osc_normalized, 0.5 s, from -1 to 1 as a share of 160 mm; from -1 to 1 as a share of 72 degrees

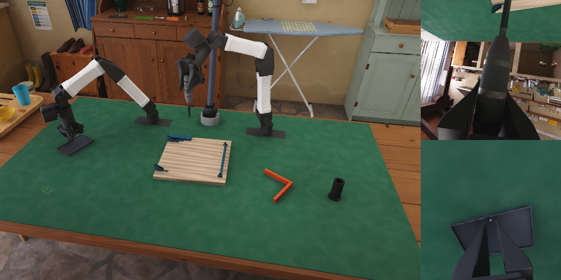R 323 -632 28, -1 0 -100, -90 44 1, 18. L 291 -51 326, 79 -36 -50, 42 91 0, 35. Camera 1441 267 916, -80 -15 -58, -18 98 0

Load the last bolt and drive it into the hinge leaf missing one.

[-0.005, -0.003, -0.057, -0.003, -0.004, 0.047, 0.53, 0.000, 0.000, 0.000, 0.000, 0.000, 0.000, 0.34]
